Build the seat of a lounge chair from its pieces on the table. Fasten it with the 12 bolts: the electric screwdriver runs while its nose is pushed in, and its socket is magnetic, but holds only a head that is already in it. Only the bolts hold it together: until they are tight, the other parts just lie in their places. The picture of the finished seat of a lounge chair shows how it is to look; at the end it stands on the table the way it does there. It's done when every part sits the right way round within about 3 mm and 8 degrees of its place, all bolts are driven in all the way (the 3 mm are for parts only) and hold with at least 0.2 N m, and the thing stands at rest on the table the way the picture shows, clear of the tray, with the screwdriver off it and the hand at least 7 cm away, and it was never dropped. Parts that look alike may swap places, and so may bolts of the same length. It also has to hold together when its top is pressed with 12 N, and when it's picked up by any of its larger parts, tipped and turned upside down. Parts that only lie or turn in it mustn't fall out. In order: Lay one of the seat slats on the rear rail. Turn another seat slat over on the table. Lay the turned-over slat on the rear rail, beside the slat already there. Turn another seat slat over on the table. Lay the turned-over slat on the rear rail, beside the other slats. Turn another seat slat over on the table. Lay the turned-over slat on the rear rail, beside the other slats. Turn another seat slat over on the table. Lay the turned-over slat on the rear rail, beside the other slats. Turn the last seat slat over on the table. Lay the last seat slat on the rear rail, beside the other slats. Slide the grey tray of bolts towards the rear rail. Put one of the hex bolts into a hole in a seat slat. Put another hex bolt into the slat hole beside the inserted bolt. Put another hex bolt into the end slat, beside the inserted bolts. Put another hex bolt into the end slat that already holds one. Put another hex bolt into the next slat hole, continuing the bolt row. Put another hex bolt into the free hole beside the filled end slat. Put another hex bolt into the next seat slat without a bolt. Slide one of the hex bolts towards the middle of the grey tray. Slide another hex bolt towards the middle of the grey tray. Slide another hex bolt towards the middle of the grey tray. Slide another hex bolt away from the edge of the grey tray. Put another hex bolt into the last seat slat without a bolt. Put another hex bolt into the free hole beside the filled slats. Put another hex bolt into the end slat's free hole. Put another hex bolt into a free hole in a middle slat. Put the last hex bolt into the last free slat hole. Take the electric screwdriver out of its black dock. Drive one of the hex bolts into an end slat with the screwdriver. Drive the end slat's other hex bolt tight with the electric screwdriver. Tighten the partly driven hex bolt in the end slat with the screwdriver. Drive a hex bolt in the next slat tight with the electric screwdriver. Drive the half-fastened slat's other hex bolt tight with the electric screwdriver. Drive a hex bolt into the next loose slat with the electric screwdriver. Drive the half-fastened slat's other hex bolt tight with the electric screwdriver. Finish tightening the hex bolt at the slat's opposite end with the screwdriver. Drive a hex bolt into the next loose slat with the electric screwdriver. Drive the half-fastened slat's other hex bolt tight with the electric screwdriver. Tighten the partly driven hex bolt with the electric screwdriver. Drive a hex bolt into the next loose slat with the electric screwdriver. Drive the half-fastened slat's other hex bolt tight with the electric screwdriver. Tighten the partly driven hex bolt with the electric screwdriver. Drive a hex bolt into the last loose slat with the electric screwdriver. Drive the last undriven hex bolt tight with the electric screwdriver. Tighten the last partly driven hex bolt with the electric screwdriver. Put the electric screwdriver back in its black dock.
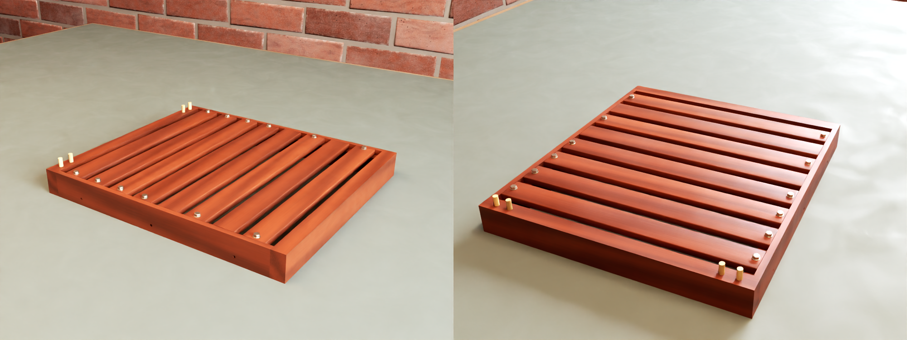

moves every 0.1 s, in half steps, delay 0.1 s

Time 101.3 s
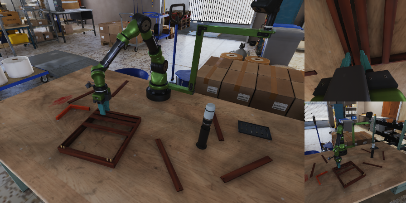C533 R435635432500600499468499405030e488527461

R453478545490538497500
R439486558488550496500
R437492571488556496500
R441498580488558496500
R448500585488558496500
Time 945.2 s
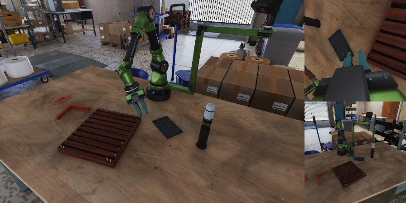C533 R492626414540589478409539489022e492519475

R536500492527542471500
R538502493529542470500
R538502493530540473500
R538504493532538474500
R537506495535538473500
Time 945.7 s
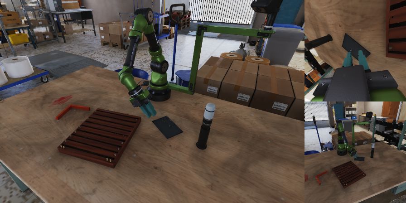C533 R502626412555581482427558537022e490522470

R538510497536538474500
R538512500538536475500
R538512500540532476500
R537512499543532480500
R536514501544530481500
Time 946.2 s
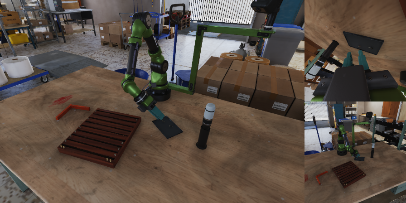C533 R513629411569571488461551577022e488526463

R537514504545530479500
R534516504546528482500
R529518504542524484500
R526518502537520486500
R520516501528516490500
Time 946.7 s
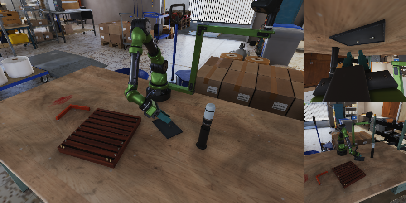C533 R522633412579562496492516598022e487531453

R513510500517510493500
R507504499508504498500
hold
R500500500500500500500
hold
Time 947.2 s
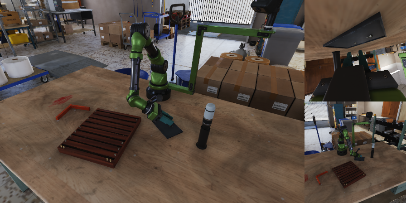C533 R526636412582557499501500600022e487535449

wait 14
R501502498500500500489
R501504498500502500500
R500506500
R499510502500504500500
R498514504500506500500
R500516504500506500500
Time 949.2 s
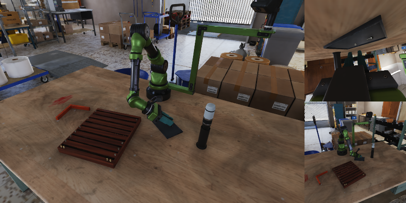C533 R526637412582557497503500600011e486535449

R502516505500506500500
R502514505
R498512504500502500500
R499510502
R500508500
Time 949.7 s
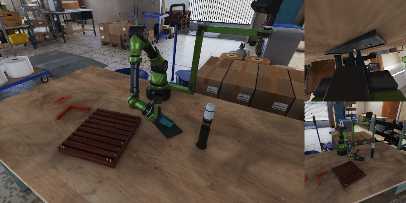C533 R526641413582557494507500600011e484537448

R500506500
hold
hold
R500502500500500500489
hold
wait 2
